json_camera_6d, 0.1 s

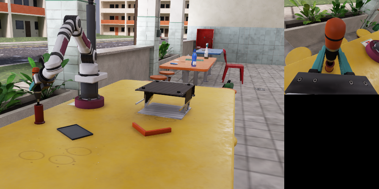R -489 -30 1214, -58 32 75, 75 -13 65, 34. Camera 1193, 3 -97 -23
{"arm": {"position": [-0.489, -0.030, 1.214], "rotation": [-0.306, -0.937, 0.168, 0.753, -0.130, 0.645], "gripper": 0.034}}

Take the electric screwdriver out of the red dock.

{"arm": {"position": [-0.485, -0.076, 1.205], "rotation": [-0.301, -0.940, 0.163, 0.755, -0.130, 0.643], "gripper": 0.001}}
